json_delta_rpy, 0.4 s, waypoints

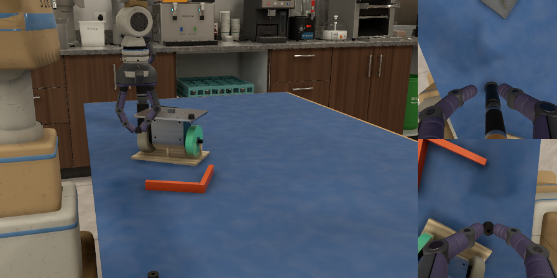R 289 -148 881, -1 -1 -100, -100 8 1, 10, tips 0 -12 146, 0 14 147. L 359 350 954, 0 0 -100, 98 -17 0, 26, tips 0 22 146, 0 -21 147. Base. Camera 167 -1175 1139, 26 93 -27, 96 -27 0

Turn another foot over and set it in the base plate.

{"right": {"position": {"x": 12.8, "y": 93.9, "z": 30.7}, "rotation": {"roll": 0.6, "pitch": 0.1, "yaw": 0.1}, "grip": 0.00, "thumb": {"thumb_x": 0.0, "thumb_y": 4.9, "thumb_z": -1.7}, "index": {"index_x": 0.0, "index_y": -7.1, "index_z": -2.9}}, "left": {"position": {"x": 0.6, "y": 0.3, "z": 1.4}, "rotation": {"roll": 0.1, "pitch": -0.1, "yaw": 0.1}, "thumb": {"thumb_x": 0.0, "thumb_y": 0.1, "thumb_z": 0.0}, "index": {"index_x": 0.0, "index_y": 0.0, "index_z": -0.1}}, "base": {"forward": 0.0, "left": 0.1, "turn_left": 0.0}}
